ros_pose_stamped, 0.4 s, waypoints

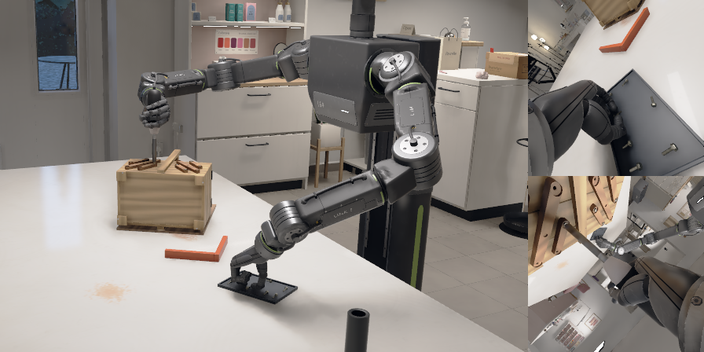R 582 -191 289, 78 60 -18, -62 76 -19, 0, tips 14 40 101, 20 47 104, 5 29 98, -11 39 103, -23 39 91. L 512 280 3, 0 0 -100, -51 86 0, 3, tips 15 -28 90, 15 -51 91, 6 -36 62, -9 -34 56, -18 -32 50. Base. Camera 1152 1484 622, -47 -84 -26, -88 48 4
right_pose: {position: {x: 0.5819, y: -0.1913, z: 0.2886}, orientation: {x: -0.316, y: 0.701, z: 0.144, w: 0.623}}
right_gripper: {position: 0.0000}
right_thumb: {thumb_x: 0.0140, thumb_y: 0.0404, thumb_z: 0.1014}
right_index: {index_x: 0.0197, index_y: 0.0466, index_z: 0.1041}
right_middle: {middle_x: 0.0047, middle_y: 0.0289, middle_z: 0.0984}
right_ring: {ring_x: -0.0105, ring_y: 0.0391, ring_z: 0.1026}
right_little: {little_x: -0.0232, little_y: 0.0394, little_z: 0.0910}
left_pose: {position: {x: 0.5115, y: 0.2801, z: 0.0031}, orientation: {x: -0.266, y: 0.964, z: -0.001, w: 0.002}}
left_gripper: {position: 0.0027}
left_thumb: {thumb_x: 0.0147, thumb_y: -0.0282, thumb_z: 0.0905}
left_index: {index_x: 0.0151, index_y: -0.0507, index_z: 0.0912}
left_middle: {middle_x: 0.0056, middle_y: -0.0363, middle_z: 0.0623}
left_ring: {ring_x: -0.0085, ring_y: -0.0336, ring_z: 0.0555}
left_little: {little_x: -0.0175, little_y: -0.0325, little_z: 0.0499}
base: {forward: 0.0000, left: 0.0000, turn_left: 0.000}

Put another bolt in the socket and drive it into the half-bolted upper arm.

right_pose: {position: {x: 0.5815, y: -0.1915, z: 0.2892}, orientation: {x: -0.312, y: 0.702, z: 0.145, w: 0.623}}
right_thumb: {thumb_x: 0.0143, thumb_y: 0.0568, thumb_z: 0.0936}
right_index: {index_x: 0.0170, index_y: 0.0353, index_z: 0.0992}
right_middle: {middle_x: 0.0049, middle_y: 0.0289, middle_z: 0.0977}
right_little: {little_x: -0.0211, little_y: 0.0364, little_z: 0.0900}
left_pose: {position: {x: 0.5116, y: 0.2797, z: 0.0003}, orientation: {x: -0.270, y: 0.963, z: -0.001, w: 0.002}}
left_gripper: {position: 0.0033}
left_thumb: {thumb_x: 0.0147, thumb_y: -0.0282, thumb_z: 0.0904}
left_index: {index_x: 0.0150, index_y: -0.0504, index_z: 0.0912}
left_middle: {middle_x: 0.0055, middle_y: -0.0365, middle_z: 0.0618}
left_ring: {ring_x: -0.0086, ring_y: -0.0338, ring_z: 0.0550}
left_little: {little_x: -0.0173, little_y: -0.0324, little_z: 0.0500}
base: {forward: -0.0003, left: 0.0000, turn_left: 0.000}
